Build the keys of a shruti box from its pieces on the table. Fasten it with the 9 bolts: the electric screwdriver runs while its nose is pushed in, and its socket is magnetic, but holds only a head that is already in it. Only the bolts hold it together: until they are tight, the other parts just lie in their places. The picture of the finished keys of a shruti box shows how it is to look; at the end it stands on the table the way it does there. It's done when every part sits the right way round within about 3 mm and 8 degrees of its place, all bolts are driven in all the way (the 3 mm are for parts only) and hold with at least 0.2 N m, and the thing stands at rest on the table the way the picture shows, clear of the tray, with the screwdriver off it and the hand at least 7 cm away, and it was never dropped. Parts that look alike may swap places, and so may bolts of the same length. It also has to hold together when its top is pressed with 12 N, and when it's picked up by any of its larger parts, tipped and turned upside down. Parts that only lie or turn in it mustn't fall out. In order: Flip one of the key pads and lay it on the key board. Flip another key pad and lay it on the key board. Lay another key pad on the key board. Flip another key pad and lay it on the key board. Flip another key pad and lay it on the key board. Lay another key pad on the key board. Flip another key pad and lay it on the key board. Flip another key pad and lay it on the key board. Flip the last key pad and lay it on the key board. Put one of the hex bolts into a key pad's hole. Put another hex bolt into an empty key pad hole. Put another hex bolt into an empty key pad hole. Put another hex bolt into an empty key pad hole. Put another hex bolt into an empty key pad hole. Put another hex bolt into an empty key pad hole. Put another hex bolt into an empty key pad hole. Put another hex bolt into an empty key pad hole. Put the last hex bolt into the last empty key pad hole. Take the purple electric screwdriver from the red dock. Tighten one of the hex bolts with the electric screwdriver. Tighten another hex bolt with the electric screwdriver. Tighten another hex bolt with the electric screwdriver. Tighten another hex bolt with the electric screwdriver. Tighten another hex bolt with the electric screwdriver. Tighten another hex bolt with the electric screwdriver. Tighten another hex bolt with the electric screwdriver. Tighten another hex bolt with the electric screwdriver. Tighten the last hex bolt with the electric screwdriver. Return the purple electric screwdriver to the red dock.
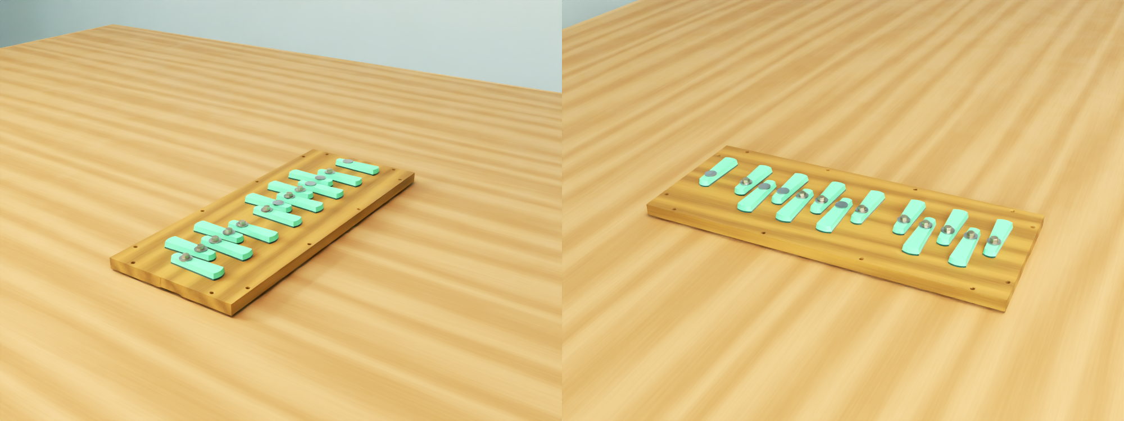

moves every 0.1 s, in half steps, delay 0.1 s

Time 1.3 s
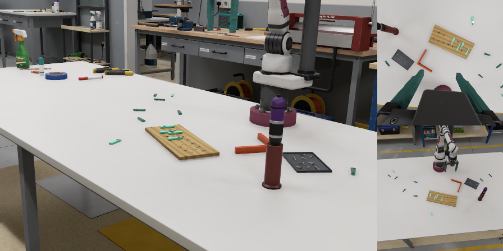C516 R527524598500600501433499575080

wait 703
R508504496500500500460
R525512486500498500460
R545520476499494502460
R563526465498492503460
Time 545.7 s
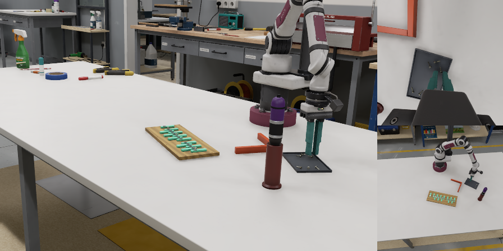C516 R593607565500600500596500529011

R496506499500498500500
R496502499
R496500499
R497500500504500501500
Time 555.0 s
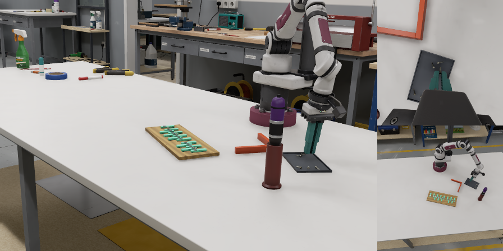C516 R591604565495599516595500531006

R432440497479492492500
R426442502476490492500
R422444504474488491500
R420446508473488490500
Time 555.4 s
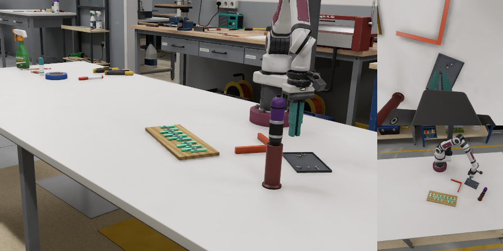C516 R577591564502600500593499537006

R420454513472490487500
R424466518474490488500
R427476521476490489500
R426482522477492488500
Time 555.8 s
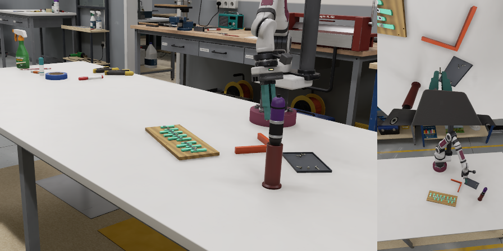C516 R560581567513597479589498545006

R425488527478494486500
R427490528477494488500
R425492531475494487500
R418496536475492484500
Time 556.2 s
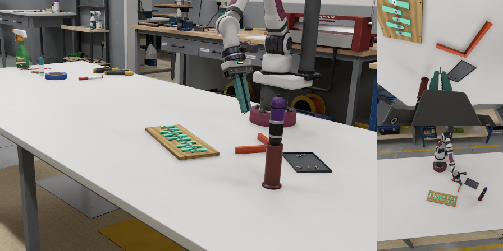C516 R546578571523591465586497550006

R414500538473492483500
R416504540473494483500
R418512544472494481500
R419520549472494481500
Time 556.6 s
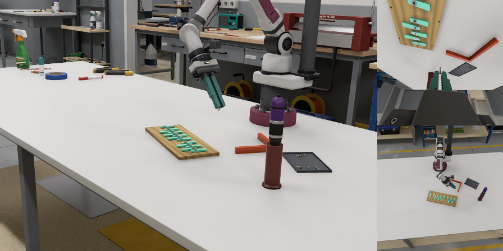C516 R526577580539576448583496556006

R425530551474496481500
R433540553476498482500
R439548555476498482500
R442552554478498483500
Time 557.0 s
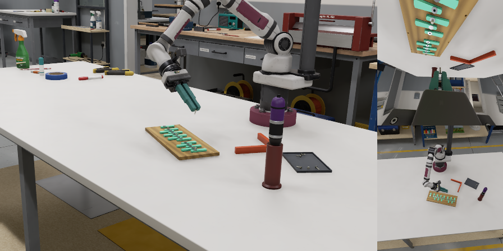C516 R509583591551557436580496560006

R447554551482500484500
R456556542485500486500
R469548529489500492500
R484536515495500496500
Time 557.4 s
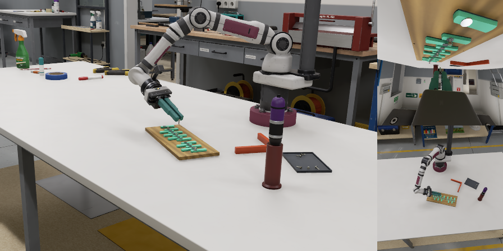C516 R497594602558540429578495562006

R495526506
R498516503500500500500
R499508502
R500504500
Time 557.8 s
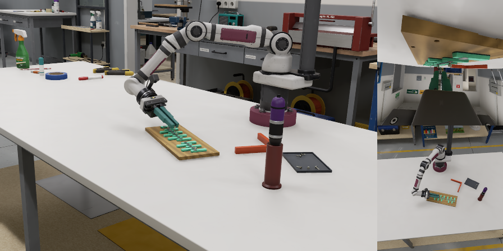C516 R494599604559537428578495562006

R500504500
R500504500
hold
R500502500
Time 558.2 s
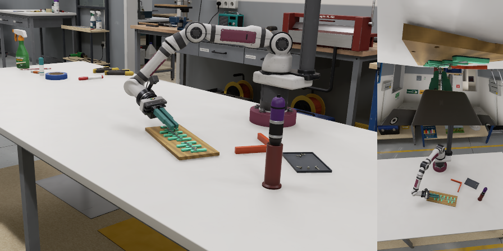C516 R494600605559537428578495562006

R500500500498500499500
R500500500
hold
hold
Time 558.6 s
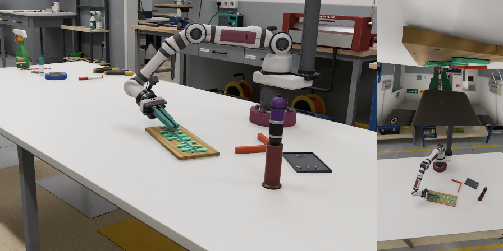C516 R494600605559536428578495562006

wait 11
R500502500
R500504500
R500504500
R500504500
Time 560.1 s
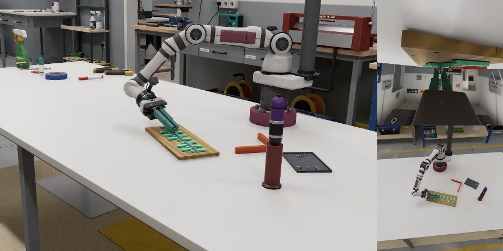C516 R494601605559536428578495562006

hold
R500502500
R497502500
R497504500
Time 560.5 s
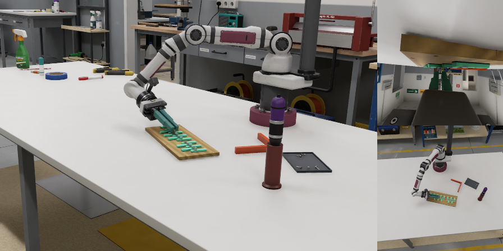C516 R494601605559536428578495562006

R500506500
R501506498
R500506500
R500506500500500500515
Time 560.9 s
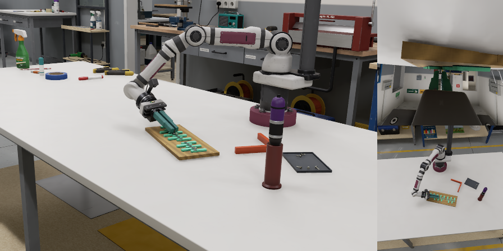C516 R494603604559536428578495562006

R500502500500500500508
hold
hold
hold
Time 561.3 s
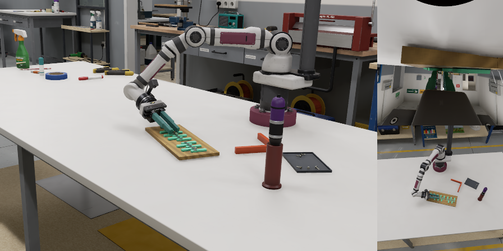C516 R494603604559536428578495562014

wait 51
R500498500
R500490500
R500482497502500501500
R503478492502494504500
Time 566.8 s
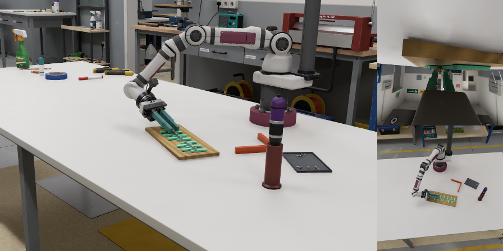C516 R494602604559536428578495562014

R509476484502488511497
R516478472503480520507
R523480462504472525500
R529484457503468530500
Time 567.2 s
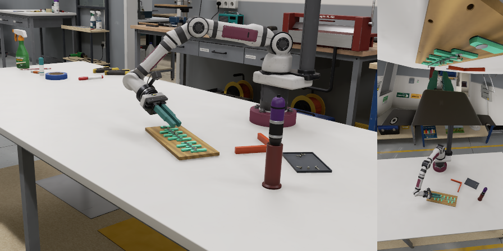C516 R496597601562543434573501568011

R532488454501468533500
R533492452501466533500
R533492452499466534500
R535492453497464535500
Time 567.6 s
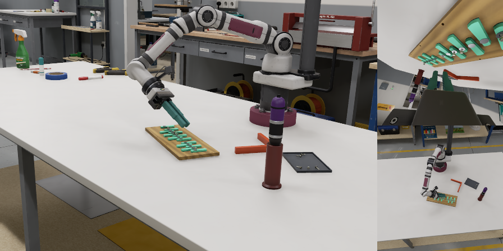C516 R504594589564561452548517586011

R537492453497462535500
R540492450496462532500
R543492449495462534500
R544494451492460534500
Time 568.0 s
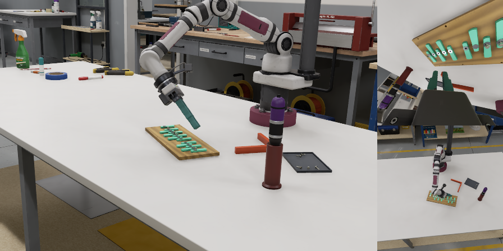C516 R513593579557575468516529595011

R549494451491458533500
R554494451492456531500
R560494450492456531500
R561496451489454532500
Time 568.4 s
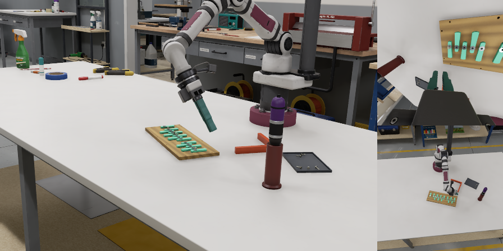C516 R523592569547586478481534592011

R560498453487452530500
R565498456486450529500
R571498458486450529500
R579500457486448529500
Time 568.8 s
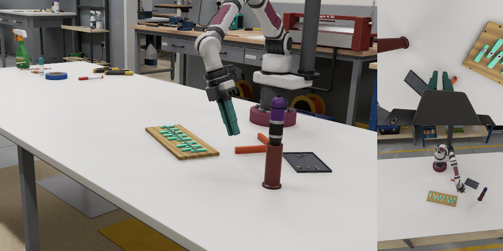C516 R539591558530594484437532571011

R586502454485446526500
R590508460485446524500
R590514470485446524500
R591516478486446522500
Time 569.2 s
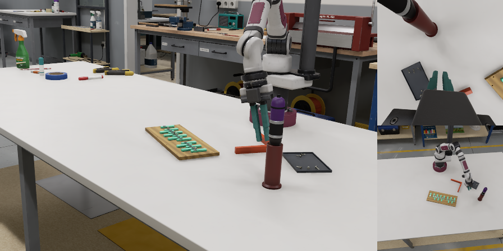C516 R558593549516597483409521535011

R595518483486446519500
R595520486484448518500
R593522489485450516500
R582530491488456513500
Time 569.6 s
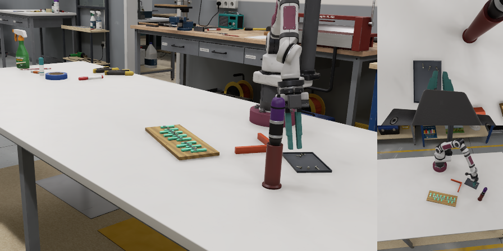C516 R579597546509597477400507494011

R566538492490464510500
R541540495494478505500
R518534499496490502500
R504520501498496499500
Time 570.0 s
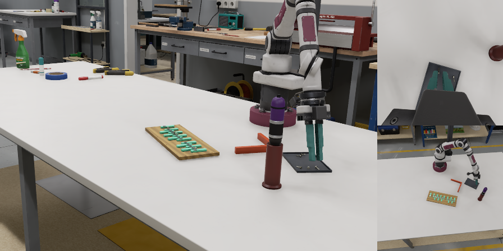C516 R591605545508596473404499471011

R500506500
hold
hold
hold
hold
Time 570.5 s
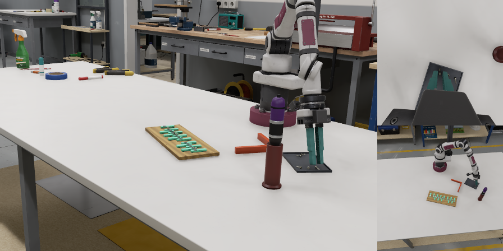C516 R592606545508596472405500470011

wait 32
R501504498
R503508500
R503510500
R503508500
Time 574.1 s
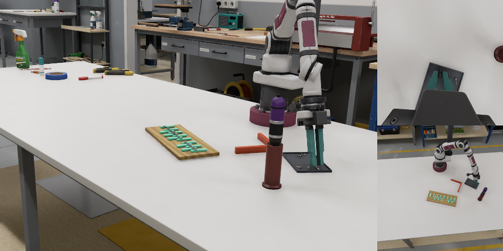C516 R592608545508596472405500470011

R500506500
R499504502
hold
R502502501
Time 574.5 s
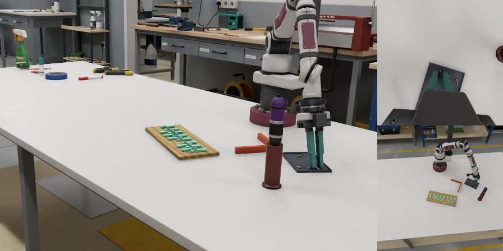C516 R592609545509596472405500470011

R502500501500500500495
hold
R500500500
hold
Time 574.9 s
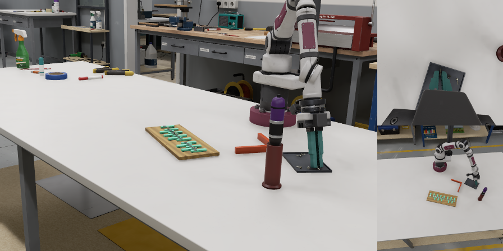C516 R592609545509596472405500470006

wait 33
R500496500
R500488500
R496478502502498501500
R484468508506498502500
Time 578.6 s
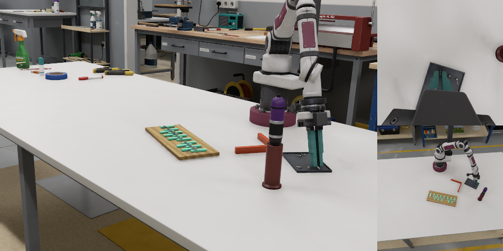C516 R592608545509596472405500470006

R467464518514498505500
R447464531524496508500
R430468540530496510500
R419472542533496512500
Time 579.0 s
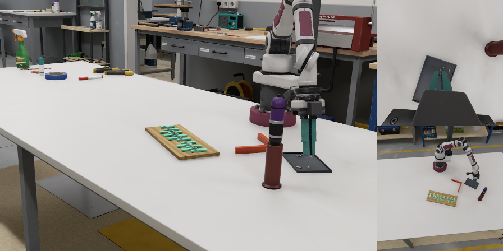C516 R585600549506598482405499467006

R415478544535494513500
R417484545535494513500
R417486548535494513500
R415486547536494515500
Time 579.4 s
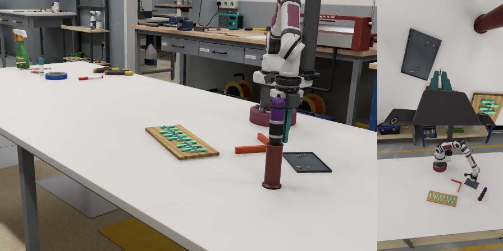C516 R567595558497600506407500463006

R415488544536496515500
R418494544535496516500
R419498545535494516500
R417498545534494515500
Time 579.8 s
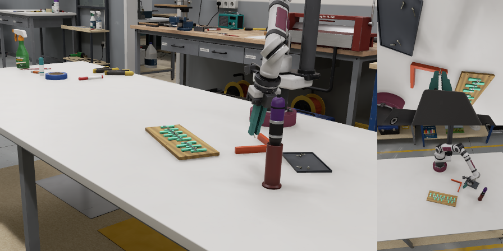C516 R549592567486594531408500460006

R415498544534494515500
R415500544534494518500
R413500543534492518500
R415502544534492518500
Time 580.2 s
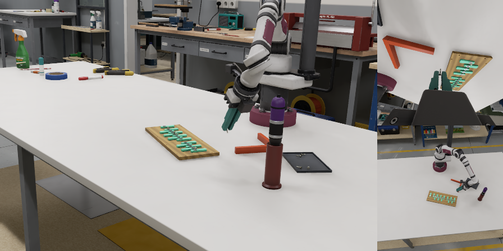C516 R533592576476583550410500457006

R418506544534494518500
R421510543533494519500
R425518541531492518500
R430526540528494516500
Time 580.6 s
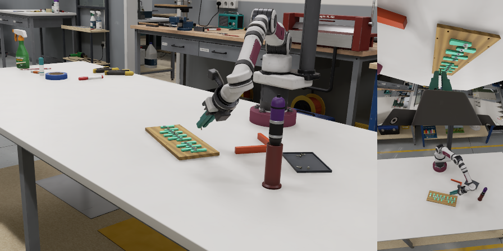C516 R512593586463563569412500452006

R446530532522494514500
R468528519514496508500
R485520506
R492512501503498502500
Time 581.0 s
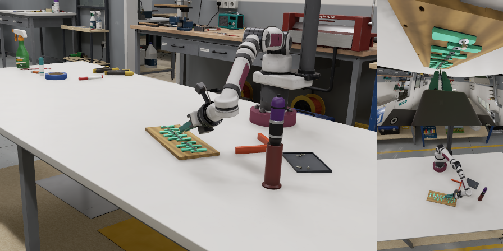C516 R501598592456547576413500450006

R496506499
R497504500
R497504500
R497504500
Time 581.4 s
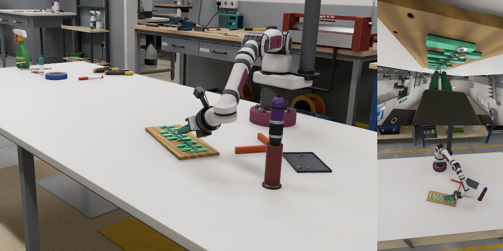C516 R499600592455546577414500449006

R497502500
hold
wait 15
R500502500
R500506500
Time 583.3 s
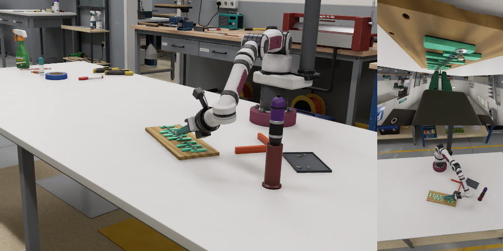C516 R499600593455546577414500449006

R502508501
hold
R500502500
R499502502
